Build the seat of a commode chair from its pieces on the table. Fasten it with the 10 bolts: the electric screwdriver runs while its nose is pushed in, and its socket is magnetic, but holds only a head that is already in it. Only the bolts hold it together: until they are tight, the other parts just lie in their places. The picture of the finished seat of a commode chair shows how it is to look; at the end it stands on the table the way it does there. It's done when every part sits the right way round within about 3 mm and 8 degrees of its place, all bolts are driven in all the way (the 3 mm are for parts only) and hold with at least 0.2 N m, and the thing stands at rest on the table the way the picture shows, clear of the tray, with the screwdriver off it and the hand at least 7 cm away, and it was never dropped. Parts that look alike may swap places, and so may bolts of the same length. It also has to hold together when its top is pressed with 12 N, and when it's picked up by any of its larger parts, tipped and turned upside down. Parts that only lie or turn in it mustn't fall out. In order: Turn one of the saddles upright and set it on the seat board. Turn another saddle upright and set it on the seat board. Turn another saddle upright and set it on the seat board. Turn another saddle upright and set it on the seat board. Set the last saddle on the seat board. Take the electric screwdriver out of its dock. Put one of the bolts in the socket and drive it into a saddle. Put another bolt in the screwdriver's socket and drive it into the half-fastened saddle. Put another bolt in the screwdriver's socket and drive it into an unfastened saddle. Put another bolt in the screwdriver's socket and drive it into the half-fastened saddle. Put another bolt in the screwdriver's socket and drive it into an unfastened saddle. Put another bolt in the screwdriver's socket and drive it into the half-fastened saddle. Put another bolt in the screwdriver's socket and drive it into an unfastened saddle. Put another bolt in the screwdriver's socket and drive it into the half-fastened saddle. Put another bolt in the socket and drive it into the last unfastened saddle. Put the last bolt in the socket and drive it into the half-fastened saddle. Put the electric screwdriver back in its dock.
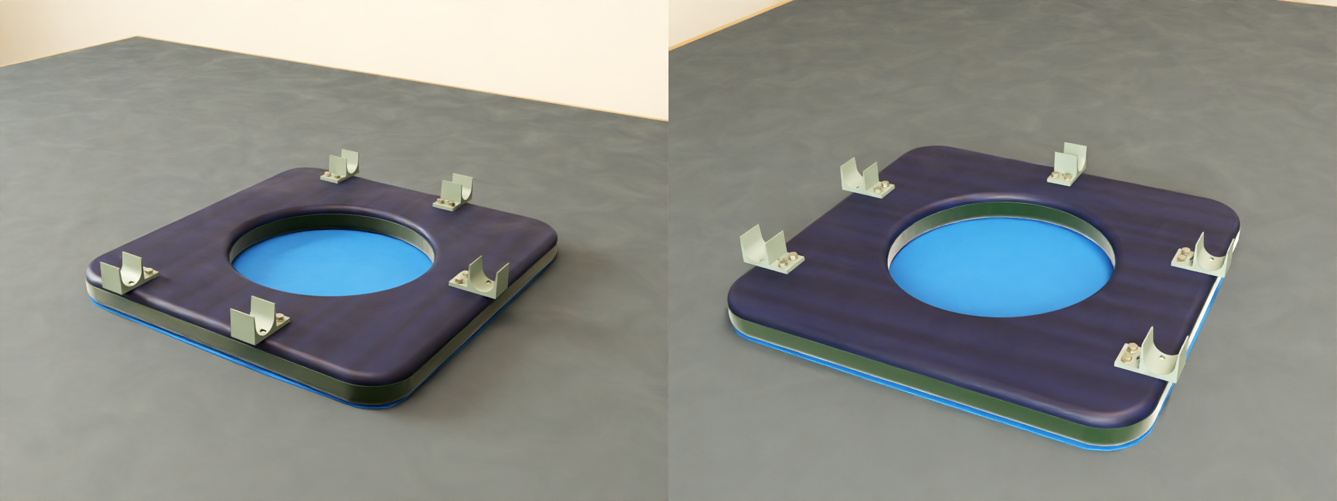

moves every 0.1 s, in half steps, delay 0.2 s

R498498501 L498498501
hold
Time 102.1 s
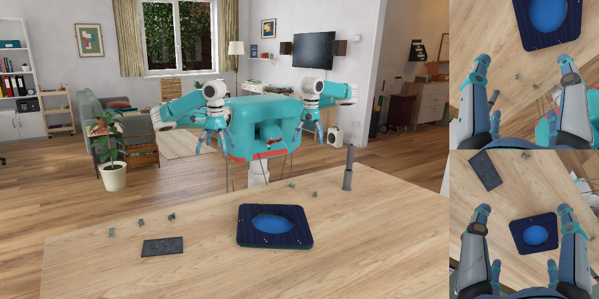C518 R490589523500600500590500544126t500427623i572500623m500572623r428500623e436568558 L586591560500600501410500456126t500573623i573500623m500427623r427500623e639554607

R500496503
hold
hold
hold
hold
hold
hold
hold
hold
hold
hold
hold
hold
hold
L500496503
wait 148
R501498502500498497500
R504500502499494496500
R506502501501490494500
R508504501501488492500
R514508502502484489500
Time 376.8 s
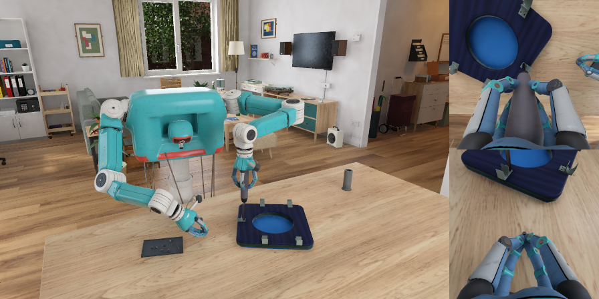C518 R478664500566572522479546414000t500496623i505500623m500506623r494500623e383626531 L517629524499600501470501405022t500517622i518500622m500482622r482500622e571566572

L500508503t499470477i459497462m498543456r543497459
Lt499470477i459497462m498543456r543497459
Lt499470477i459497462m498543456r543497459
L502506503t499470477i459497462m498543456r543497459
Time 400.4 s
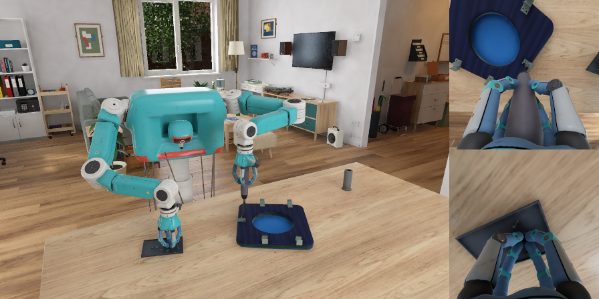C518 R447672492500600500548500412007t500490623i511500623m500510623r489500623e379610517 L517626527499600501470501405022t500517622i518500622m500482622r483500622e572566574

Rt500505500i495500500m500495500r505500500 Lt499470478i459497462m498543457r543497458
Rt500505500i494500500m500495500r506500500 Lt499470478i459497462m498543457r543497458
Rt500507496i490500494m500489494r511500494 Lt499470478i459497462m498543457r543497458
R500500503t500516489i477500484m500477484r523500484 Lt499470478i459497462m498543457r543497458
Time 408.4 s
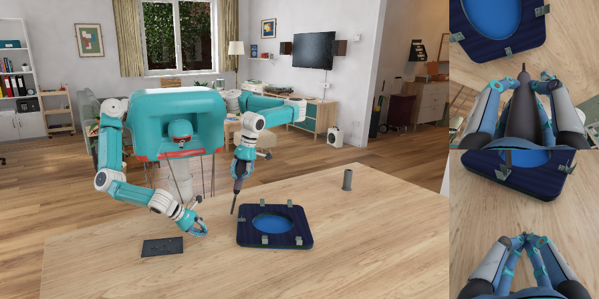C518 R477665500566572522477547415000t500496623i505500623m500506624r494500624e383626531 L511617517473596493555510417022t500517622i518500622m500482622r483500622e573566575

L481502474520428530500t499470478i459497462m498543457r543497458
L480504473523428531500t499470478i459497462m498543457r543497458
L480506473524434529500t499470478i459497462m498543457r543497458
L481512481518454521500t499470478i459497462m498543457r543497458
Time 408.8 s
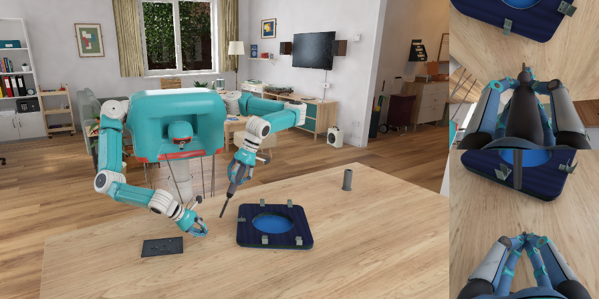C518 R478664500566572522477547415000t500496623i505500623m500506624r494500624e383626531 L507618511459591489583531454022t500517622i518500622m500482622r483500622e573568575

L483514490508478511500t499470478i459497462m498543457r543497458
L488514497502492503500t499470478i459497462m498543457r543497458
L493508500t499470478i459497462m498543457r543497458
L496502501t499470478i459497462m498543457r543497458
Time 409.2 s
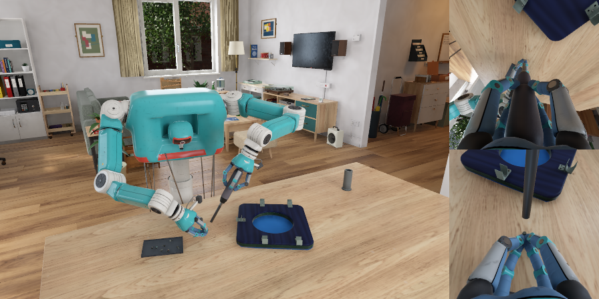C518 R478664500566572522477547415000t500496623i505500623m500506624r494500624e383626531 L503622507451586486587546484022t500518622i518500622m500482622r483500622e571573574

Lt499470478i459497462m498543457r543497458
Lt499470478i459497462m498543457r543497458
Lt499470478i459497462m498543457r543497458
Lt499470478i459497462m498543457r543497458
Lt499470478i459497462m498543457r543497458
Lt499470478i459497462m498543457r543497458
Lt499470478i459497462m498543457r543497458
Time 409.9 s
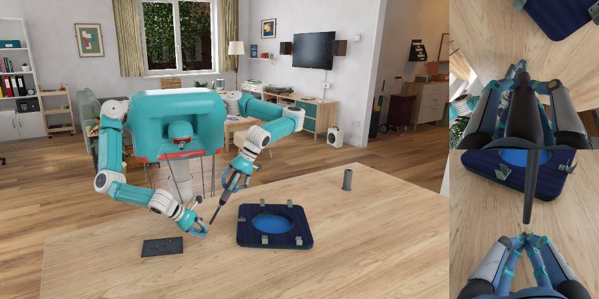C518 R478665500566572522477547415000t500496623i505500623m500506624r494500624e383626531 L503623507452586486587546483022t500518622i518500622m500482622r483500622e571574573

Lt499470478i459497462m498543457r543497458
Lt499470478i459497462m498543457r543497458
Lt499470478i459497462m498543457r543497458
Lt499470478i459497462m498543457r543497458
Li459497462m498543457r543497458
Li459497462m498543457r543497458
Li459497462m498543457r543497458
Li459497462m498543457r543497458
Li459497462m498543457r543497458
Li459497462m498543457r543497458
Li459497462m498543457r543497458
Li459497462m498543457r543497458
Li459497462m498543457r543497458
Lt499470477i459497462m498543457r543497458
Lt499470477i459497462m498543457r543497458
Li459497462m498543457r543497458
L498500501t499470478i459497462m498543457r543497458
L497506502t499470478i459497462m498543457r543497458
L494514502i459497462m498543457r543497458
L491518502t499470477i459497462m498543457r543497458
L491518502t499470477i459497462m498543457r543497458
R498494501 L493512500t499470477i459497462m498543457r543497458
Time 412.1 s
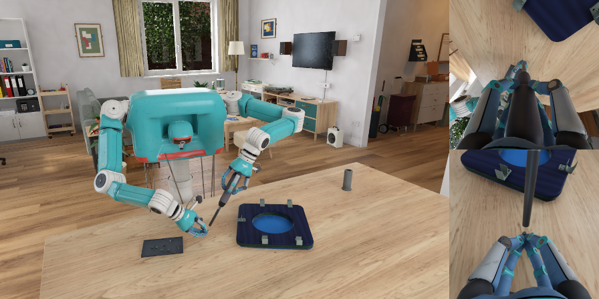C518 R478665500566572522477547415000t500496623i505500623m500506624r494500624e383626531 L502625507452586486587546483022t500518622i518500622m500482622r483500622e571575573

L496504501493512500500t499470478i459497462m498543457r543497458
R501494502 L500500500483530497500t499470478i459497462m498543457r543497458
L501498502476540495500t499470477i459497462m497543457r543497458
L501498504475542496500t499470477i459497462m497543457r543497458
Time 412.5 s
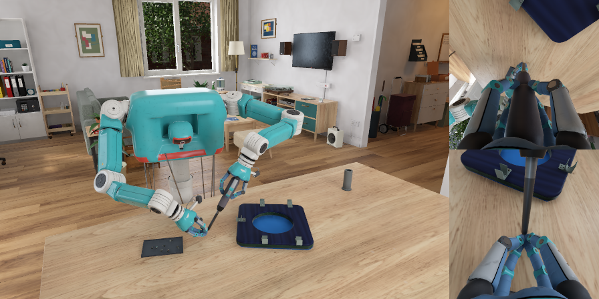C518 R477665500566572522477547415000t500496623i504500623m500506624r494500624e383626531 L501629507451586486586546479022t500517622i518500622m500482622r483500622e570577572

L501500504475542496500t499470477i459497462m497543457r543497458
Rm500467472 L501498502474544495500t499470477i459497462m497543457r543497458
L502496499474544495500t499470477i459497462m497543457r543497458
L503498500475544496500t499470477i459497462m498543457r543497458
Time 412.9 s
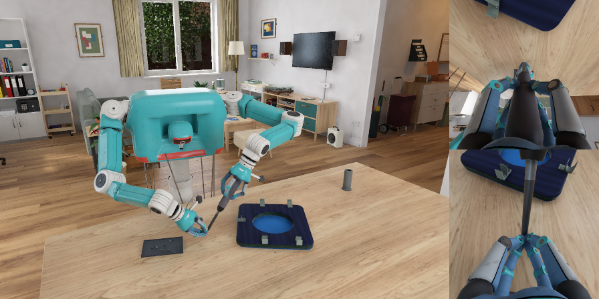C518 R478664500566572522477547415000t500496623i505500623m500506624r494500624e383626531 L501630507449585486576536446022t500518622i518500622m500482622r483500622e570579574

L503500500475544496500t499470477i459497462m497543457r543497458
L501498502475544496500t499470477i459497462m498543457r543497458
L500496500475544496500t499470477i459497462m497543457r543497458
L500496497475542496500t499470477i459497462m498543457r543497458
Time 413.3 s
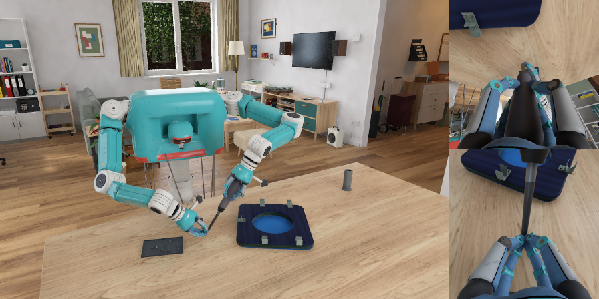C518 R478664500566572522477547415000t500496623i505500623m500506624r494500624e383626531 L502630506447584487550518415022t500517622i518500622m500482622r483500622e570582574

L502498499475542496500t499470477i459497462m498543457r543497458
L500496500475544496500t499470478i459497462m497543458r543497458
L500496500475544496500t499470478i459497462m497543458r543497458
L500496497475544496500t499470477i459497462m498543457r543497458
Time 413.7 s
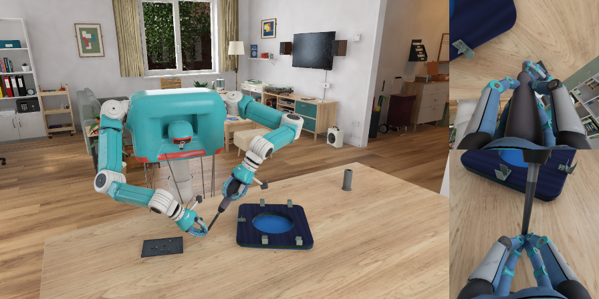C518 R478664500566572522477547415000t500496623i505500623m500506624r494500624e383626531 L502631506446583488524502403022t500517622i518500622m500482622r483500622e570583574

L500496497475544496500t499470477i459497462m498543457r543497458
L499496498475544496500t499470477i459497462m498543457r543497458
L499496498482532496500t499470478i459497462m497543458r543497458
L498496501492514499500t499470478i459497462m497543458r543497458
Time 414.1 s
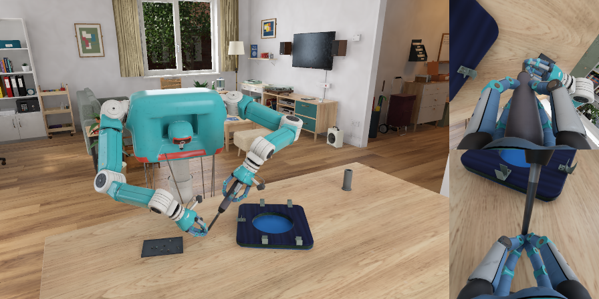C518 R478664500566572522477547415000t500496623i505500623m500506624r494500624e383626531 L503631505445583491490483402022t500517622i518500622m500482622r483500622e568584573

Li459497462m498543458r543497458
Lt499470477i459497462m498543457r543497458
Lt499470477i459497462m498543457r543497458
Li459497462m498543458r543497458
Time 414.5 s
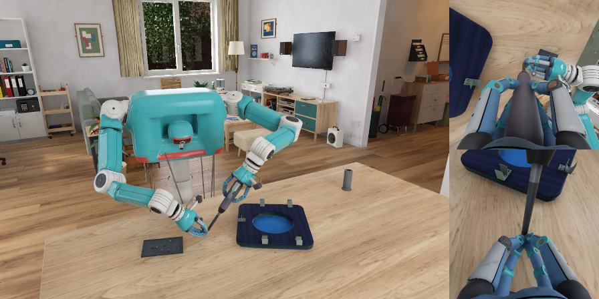C518 R478664500566572522477547415000t500496623i504500623m500506624r494500624e383626531 L503631505445583492476475406022t500517622i518500622m500482622r483500622e568584572

Rt500522484i471500476m500469474r531500475 Lt499470478i459497462m497543458r543497458
Rt500517489i477500483m500474481r526500482 Lt499470478i459497462m498543458r543497458
Rt500514492i481500488m500479486r521500487 Lt499470477i459497461m498543457r543497458
Rt500512493i484500490m500482489r518500489 Lt499470477i459497461m498543457r543497458
R498498501t500510494i486500491m500484490r516500490 Li459497462m498543458r543497458
R494504502t500509495i488500493m500485492r515500492 Lt499470478i459497462m497543458r543497458
R487510500t500508495i489500493m500486492r514500492 Lt499470478i459497462m498543458r543497458
R480508497t500508496i489500494m500487493r513500493 Lt499470477i459497461m498543457r543497458
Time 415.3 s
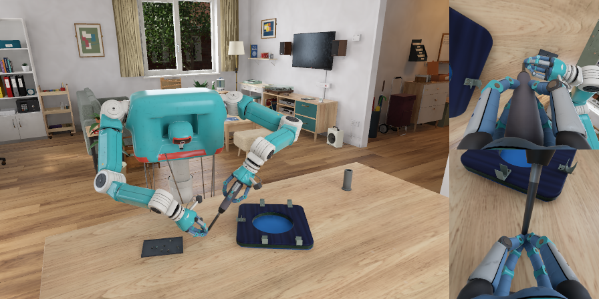C518 R478664500566572522477547415000t500496624i505500623m500506624r493500624e383626531 L503631505445583492476475406022t500517622i518500622m500482622r483500622e568584572

R474502495i490500494m500488493r512500493 Lt499470477i459497461m498543457r543497458
R475496496t500507497i490500495 Li459497462m498543458r543497458
R480494497t500507496i491500495m500488494r512500494 Li459497462m498543458r543497458
R489494498m500489494r511500494 Lt499470478i459497462m498543458r543497458
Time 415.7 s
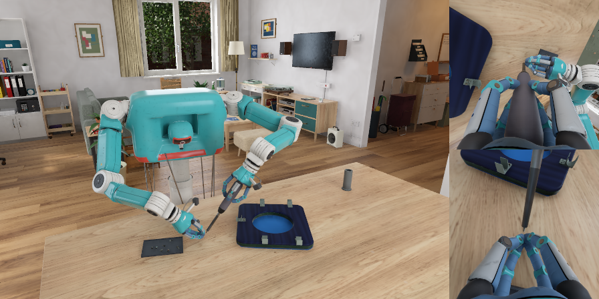C518 R474666499566572522477547415000t500495624i506500624m500507625r493500625e380627531 L502631505445583492476475406022t500517622i518500622m500482622r483500622e568585572

Rt500506496i492500495 Lt499470478i459497462m498543458r543497458
Ri491500495 Lt499470477i459497461m498543457r543497458
Lt499470477i459497461m498543457r543497458
Li459497462m498543458r543497458
Li459497462m498543458r543497458
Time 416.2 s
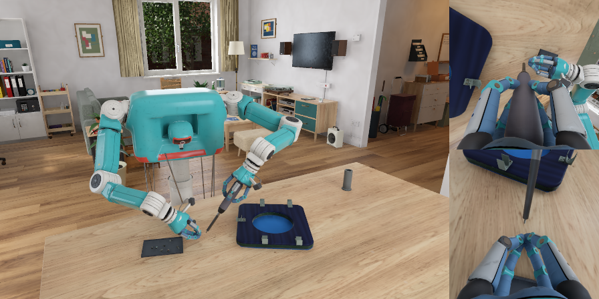C518 R471666498566572522477547415000t500495624i506500624m500507625r493500625e378627531 L502631505445583492476475406022t500517622i518500622m500482622r483500622e568585572

Lt499470478i459497462m498543458r543497458
Lt499470477i459497461m498543457r543497458
Lt499470477i459497461m498543457r543497458
Li459497462m498543458r543497458
Lt499470478i459497462m498543458r543497458
Lt499470478i459497462m498543458r543497458
Lt499470477i459497461m498543457r543497458
Lt499470477i459497461m498543457r543497458
Li459497462m498543458r543497458
Lt499470478i459497462m498543458r543497458
Lt499470478i459497462m498543458r543497458
Lt499470477i459497461m498543457r543497458
Lt499470477i459497461m498543457r543497458
Li459497462m498543458r543497458
Lt499470478i459497462m498543458r543497458
Lt499470478i459497462m498543458r543497458
Lt499470477i459497461m498543457r543497458
Lt499470477i459497461m498543457r543497458
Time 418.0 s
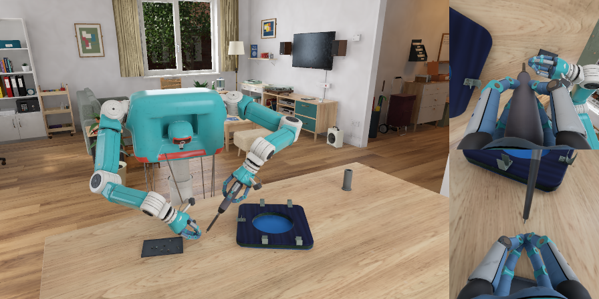C518 R471666498566572522477547415000t500495624i506500624m500507625r493500625e378627531 L502631505445583492476475406022t500517622i518500622m500482622r483500622e568585572

Li459497462m498543458r543497458
Lt499470478i459497462m498543458r543497458
R498496501 Lt499470478i459497462m498543458r543497458
R487484500t500504497i494500496m500492495r508500495 L513482498501500492500t499470477i459497461m498543457r543497458
R472470493500502503500t500498499i500500498m500499497r502500497 L532466489503500483500t499470477i459497461m498543457r543497458
R458470491506514515500t500493499i506500499m500505498r495500498 L550450483505498474500i459497462m498543458r543497458
R450480492515528531500t500492500i507500500m500507499r494500499 L563442481508498467500t499470477i459497461m498543458r543497458
R446490495518538541500 L573444478506500461500t499470478i459497462m498543458r543497458
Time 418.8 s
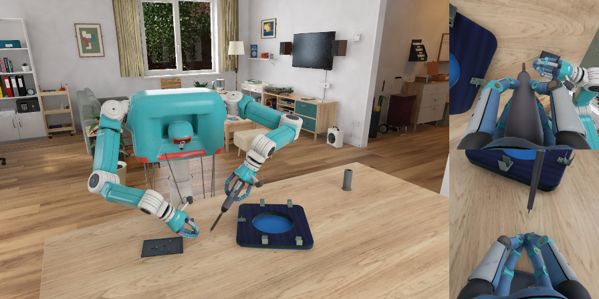C518 R468663497566572521476547415000t500494623i506500623m500507624r492500624e376626531 L506628503450586493474477406022t500517622i518500622m500482622r483500622e568581571

R450496497516544545500 L578454475506500458500t499470478i459497462m498543458r543497458
R456500498513546545500 L574470475507500460500t499470477i459497461m498543457r543497458
R458502496511546542500 L563486478508498464500t499470477i459497461m498543457r543497458
R456502498508550541500 L548500484506498471500t499470477i459497461m498543457r543497458
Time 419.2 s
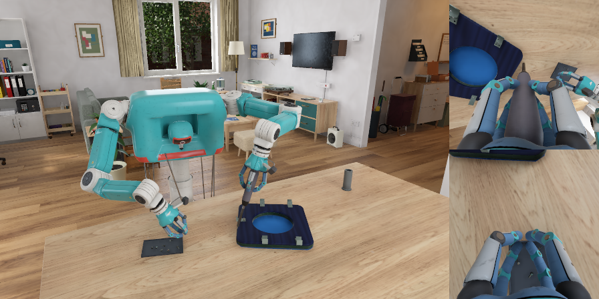C518 R457661495548587515442544432013t500487623i513500623m500513623r487500623e371624528 L522618498476597497470490405022t500517622i518500622m500482622r483500622e565568566

R457504499504550539500e506488495 L530508490501500482500t499470478i459497462m498543458r543497458
R462504499500548537500 L516510495500500490500t499470478i459497462m498543458r543497458
R463502497496546535500 L506510501500500497500t499470477i459497461m498543457r543497458
R467504499495540531500 L500506503t499470477i459497461m498543457r543497458
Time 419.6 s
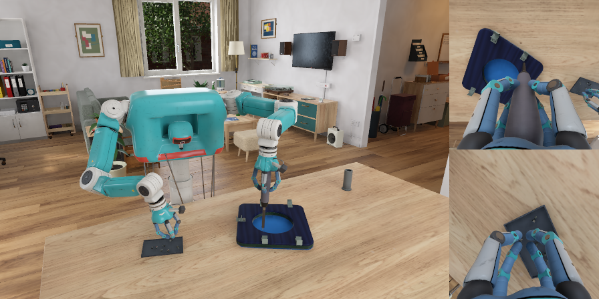C518 R446663494523597508411524462014t500486623i513500623m500514623r486500623e372622526 L534618494498600502470501405022t500517622i518500622m500482622r483500622e561563562

R474502499495532521500 L498498501t499470477i459497461m498543457r543497458
R486498501497520512500 Lt499470477i459497461m498543457r543497458
R494498502 Lt499470478i459497462m498543458r543497458
Lt499470478i459497462m498543458r543497458
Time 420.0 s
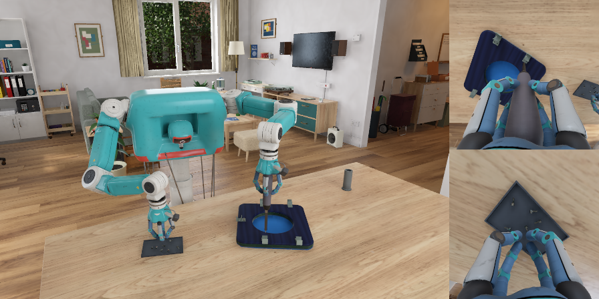C518 R438664493501600501400501493014t500486623i513500623m500514623r486500623e374621526 L535620494499600502470501405022t500517622i518500622m500482622r483500622e560564561

Lt499470477i459497461m498543457r543497458
Lt499470477i459497461m498543457r543497458
Lt499470477i459497461m498543457r543497458
Li459497462m498543458r543497458
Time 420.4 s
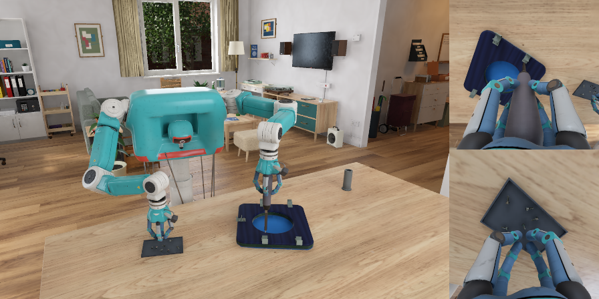C518 R438664493500600500400500494014t500486623i513500623m500514623r486500623e375621526 L535620494499600502470501405022t500517622i518500622m500482622r483500622e560564561

Li459497462m498543458r543497458
Lt499470477i459497461m498543457r543497458
Lt499470477i459497461m498543457r543497458
Lt499470477i459497461m498543457r543497458
Lt499470478i459497462m498543458r543497458
Lt499470478i459497462m498543458r543497458
Lt499470477i459497461m498543457r543497458
Lt499470477i459497461m498543457r543497458
Lt499470477i459497461m498543457r543497458
Li459497462m498543458r543497458
Li459497462m498543458r543497458
Lt499470477i459497461m498543457r543497458
Lt499470477i459497461m498543457r543497458
Lt499470477i459497461m498543457r543497458
Lt499470478i459497462m498543458r543497458
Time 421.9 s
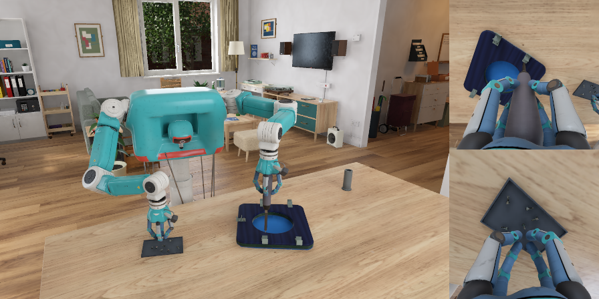C518 R438664493500600500400500494014t500486623i513500623m500514623r486500623e375621526 L535620494499600502470501405022t500517622i518500622m500482622r483500622e560564561

Lt499470478i459497462m498543458r543497458
Lt499470477i459497461m498543457r543497458
Lt499470477i459497461m498543457r543497458
Lt499470477i459497461m498543457r543497458
Li459497462m498543458r543497458
Li459497462m498543458r543497458
Li459497462m498543458r543497458
Lt499470477i459497461m498543457r543497458
Lt499470477i459497461m498543457r543497458
Lt499470477i459497461m498543457r543497457
Li459497462m498543458r543497458
Lt499470477i459497461m498543457r543497458
Lt499470477i459497461m498543457r543497458
Lt499470478i459497462m498543458r543497458
Li459497462m498543458r543497458
Lt499470477i459497461m498543457r543497457
Lt499470477i459497461m498543457r543497457
R500498503 L500496503t499470477i459497461m498543457r543497458
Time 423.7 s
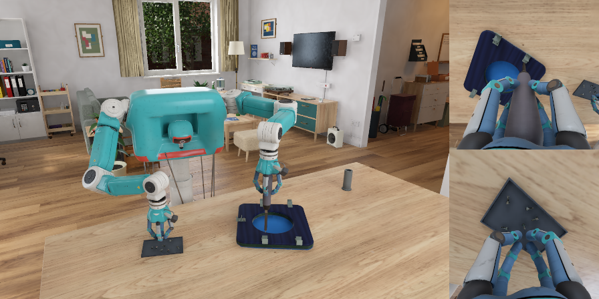C518 R438664493500600500400500494014t500486623i513500623m500514623r486500623e375621526 L535620494499600502470501405022t500517622i518500622m500482622r483500622e560564561

R500510503500502500500 L501500502t499470477i459497461m498543457r543497458
R500520503500506500500 L502506499i459497462m498543458r543497458
R498524501 L502508499i459497462m498543458r543497458
R498522501498504501500 L502508499i459497462m498543458r543497458
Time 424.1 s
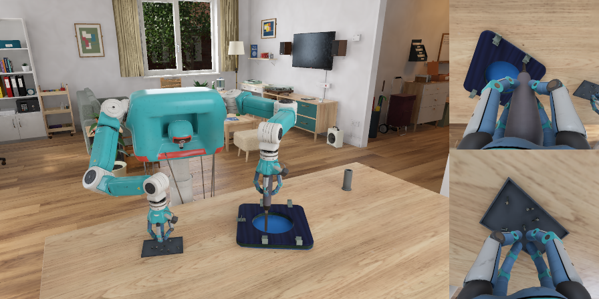C518 R438666493500600501400500495014t500486623i513500623m500514623r486500623e375622527 L535621494499600502470501405022t500517622i518500622m500482622r483500622e560564561

R500518503 L500506500t499470477i459497461m498543457r543497457
R500512503500500500500 L500504503t499470477i459497461m498543457r543497457
L500504503i459497462m498543458r543497458
L498504501t499470477i459497461m498543457r543497458
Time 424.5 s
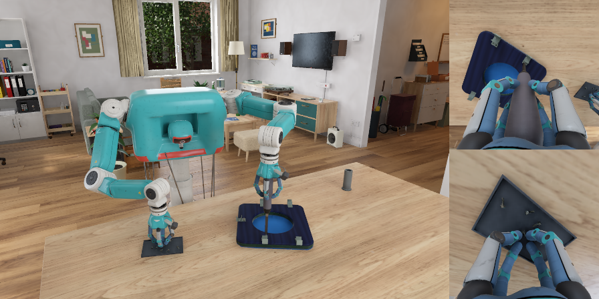C518 R438671493499600500400499498014t500486623i513500623m500514623r486500623e375623528 L535624493499600502470501405022t500517622i518500622m500482622r483500622e560566561

Ri501500500 L500502500i459497462m498543458r543497458
L502500499i459497462m498543458r543497458
L501498502i459497462m498543458r543497458
Rm500499500 Lt499470477i459497461m498543457r543497457
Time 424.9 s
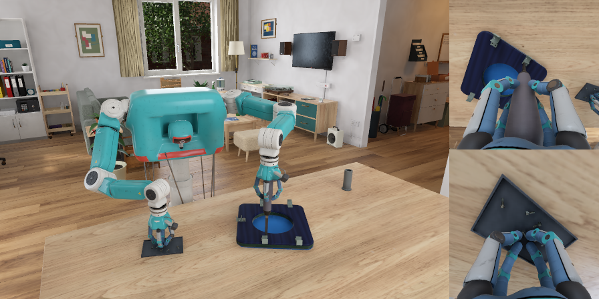C518 R438671493500600500400500497014t500487623i513500623m500514623r486500623e375624529 L535625493499600502470501405022t500517622i518500622m500482622r483500622e560567561

L498496504t499470477i459497461m498543457r543497457
L495496504t499470478i459497462m498543458r543497458
Lt499470478i459497462m498543458r543497458
Li459497462m498543458r543497458
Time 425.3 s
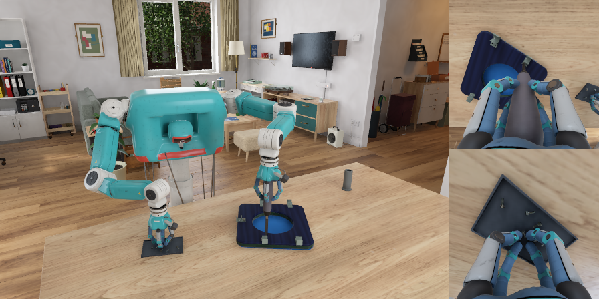C518 R438671493500600500400500497013t500487623i514500623m500513623r486500623e375624529 L535626493499600502470501405022t500517622i518500622m500482622r483500622e560567561

L501496502t499470477i459497461m498543457r543497457
Rt500499500m500501500 L502496503t499470477i459497461m498543457r543497457
Lt499470477i459497461m498543457r543497457
Lt499470477i459497461m498543457r543497458
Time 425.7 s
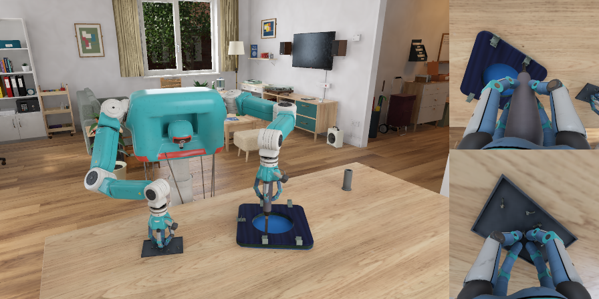C518 R438672493500600500400500497013t500486623i514500623m500513623r486500623e375624529 L535626493499600502470501405022t500517622i518500622m500482622r483500622e560567561

L500494500t499470477i459497461m498543457r543497458
L499494498i459497462m498543458r543497458
L497496500i459497462m498543458r543497458
Li459497462m498543458r543497458
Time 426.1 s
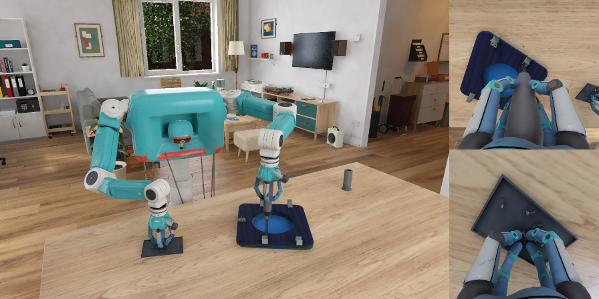C518 R438672493500600500400500497015t500486623i514500623m500514623r486500623e375624529 L535626493499600502470501405022t500517622i518500622m500482622r483500622e560567561

Rt500501500 Lt499470477i459497461m498543457r543497457
L500496503t499470477i459497461m498543457r543497457
Li459497462m498543458r543497458
Lt499470477i459497461m498543457r543497458
L500494503i459497462m498543458r543497458
Li459497462m498543458r543497458
Li459497462m498543458r543497458
Lt499470477i459497461m498543457r543497457
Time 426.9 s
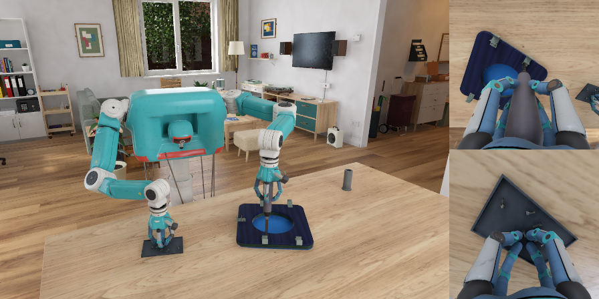C518 R438672493500600500400500497014t500487623i514500623m500514623r486500623e375624529 L535626493499600502470501405022t500517622i518500622m500482622r483500622e560567561

Rt500505500i495500500m500495500r505500500 Lt499470477i459497461m498543457r543497457
Li459497462m498543458r543497458
Rt500505500i495500500m500495500r505500500 Lt499470477i459497461m498543457r543497458
Rt500505500i495500500m500495500r505500500 Li459497462m498543458r543497458
Rt500505500i495500500m500495500r505500500 Li459497462m498543458r543497458
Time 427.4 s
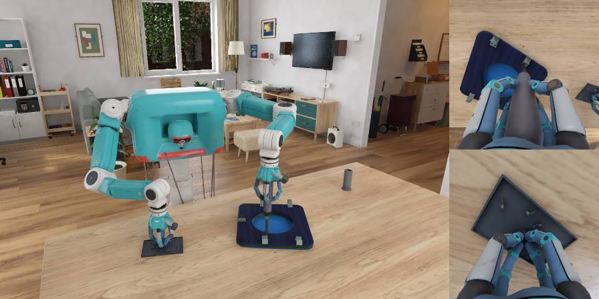C518 R438671493500600500400500497006t500491623i510500623m500511623r490500623e375624528 L535626493499600502470501405022t500517622i518500622m500482622r483500622e560567561

R500494500t500505500i494500500m500494500r506500500 Li459497462m498543458r543497458
R500500500t500504498i494500497m500493497r507500497 Lt499470477i459497461m498543457r543497457
Rt500514492i481500488m500480488r520500488 Lt499470477i459497461m498543457r543497457
Rt500522485i471500477m500470476r531500476 Li459497462m498543458r543497458
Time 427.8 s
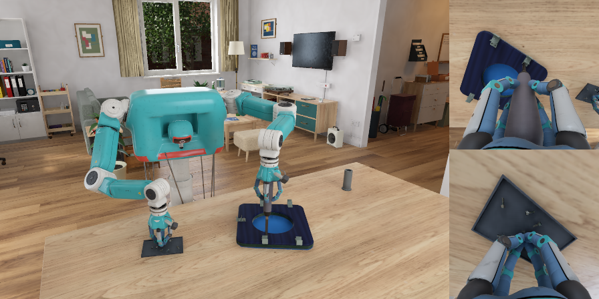C518 R438671493500600500400500497001t500494624i507500625m500508625r492500625e375623528 L535626493499600502470501405022t500517622i518500622m500482622r483500622e560567561

Rt500523483i468500474m500467473r533500473 Lt499470477i459497461m498543457r543497458
Ri469500474 Li459497462m498543458r543497458
R500492503 L498496501i459497462m498543458r543497458
R500482503 L498498501i459497462m498543458r543497458
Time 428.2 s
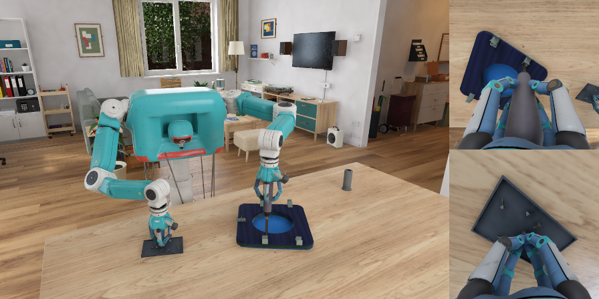C518 R438671493500600500400500497000t500496623i505500623m500506624r494500624e375623528 L535626493499600502470501405022t500517622i518500622m500482622r483500622e560567561

R498472501r532500473 L500498503t499470477i459497461m498543457r543497457
R498466501 L500498503t499470477i459497461m498543457r543497457
R501466502 L500498503i459497462m498543458r543497458
R501472502e499490488 L500500503t499470477i459497461m498543457r543497458
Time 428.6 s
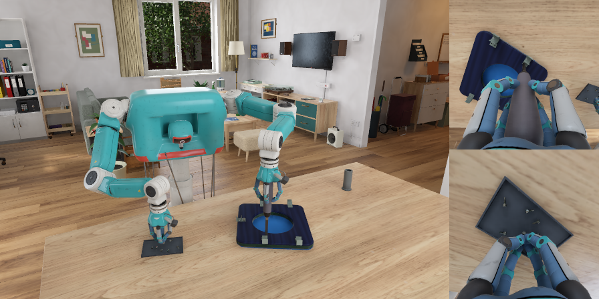C518 R438668493500600500400500497000t500496623i505500623m500506624r494500624e375623528 L535627493499600502470501405022t500517622i518500622m500482622r483500622e560568561

R498482501 Lt499470478i459497462m498543458r543497458
Lt499470478i459497462m498543458r543497458
Li459497462m498543458r543497458
R501496502 Li459497462m498543458r543497458
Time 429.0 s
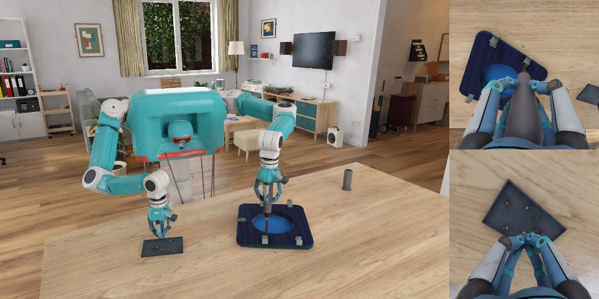C518 R438663493500600500400500497000t500496623i505500623m500506624r494500624e375621526 L535627493499600502470501405022t500517622i518500622m500482622r483500622e560568561

Li459497462m498543458r543497458
Li459497462m498543458r543497458
Li459497462m498543458r543497458
Li459497462m498543458r543497458
Li459497462m498543458r543497458
Li459497462m498543458r543497458
Li459497462m498543458r543497458
Li459497462m498543458r543497458
Li459497462m498543458r543497458
Li459497462m498543458r543497458
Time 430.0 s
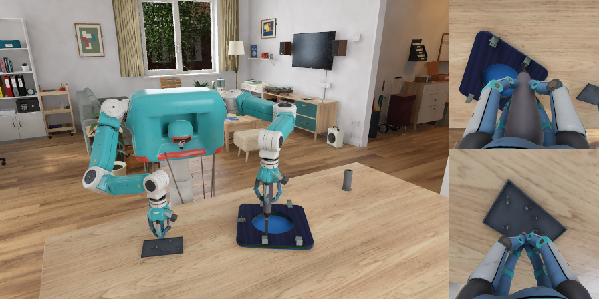C518 R438663493500600500400500497000t500496623i505500623m500506624r494500624e375621526 L535627493499600502470501405022t500517622i518500622m500482622r483500622e560568561

Li459497462m498543458r543497458
R510496503502490493500 L498502501i459497462m498543458r543497458
R528498507504476482500 L500504500i459497462m498543458r543497458
R546498508504462472500 L501504502i459497462m498543458r543497458
R556500508502452466500 L501506504i459497462m498543458r543497458
R564500510500446460500 Li459497462m498543458r543497458
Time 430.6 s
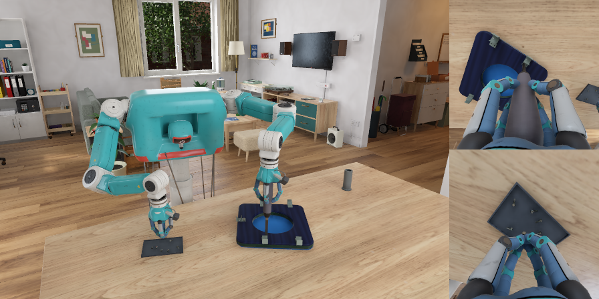C518 R443663494508600503402509485000t500496623i505500623m500506624r494500624e375622526 L535627493499600502470501405022t500517622i518500622m500482622r483500622e559568561

R567500513499446458500 L498506504i459497462m498543458r543497458
R567500513492446456500 L498508504i459497462m498543458r543497458
R568502512488448454500 Li459497462m498543458r543497458
R564502510487452455500 L498506501i459497462m498543458r543497458
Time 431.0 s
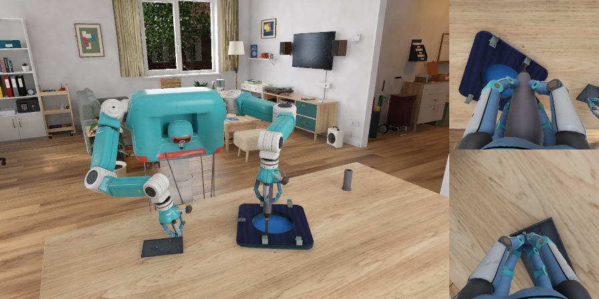C518 R456664496531594511418532453000t500496623i505500623m500506624r494500624e377622527 L535628493499600501470501405022t500517622i518500622m500482622r483500622e560568561

R563500511484456455500 Li459497462m498543458r543497458
R552500509483462460500 L500508500i459497462m498543458r543497458
R543500508483470467500 L500508503i459497462m498543458r543497458
R528498504489482478500 Lt499470477i459497461m498543458r543497458
